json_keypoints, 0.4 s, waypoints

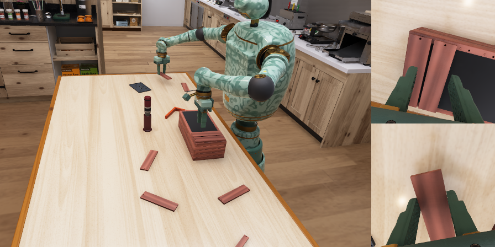R 385 -660 829, 0 0 -100, -92 -39 0, 37. L 380 243 930, 0 11 -99, -2 -99 -11, 43. Base. Camera 786 1283 1575, -26 -82 -51, -96 26 7
{"right": {"points": [385.0, -659.8, 948.5, 411.2, -648.6, 828.6, 358.9, -670.8, 828.5]}, "left": {"points": [380.0, 229.2, 1049.4, 379.0, 211.7, 926.6, 380.2, 274.1, 933.7]}, "base": [0.0, 0.0, 0.000]}

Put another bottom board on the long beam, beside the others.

{"right": {"points": [385.0, -656.9, 951.0, 409.9, -646.2, 831.0, 360.2, -667.4, 831.0]}, "left": {"points": [379.9, 234.3, 1048.6, 378.9, 214.9, 926.1, 380.1, 277.4, 932.3]}, "base": [1.0, 76.7, 0.000]}
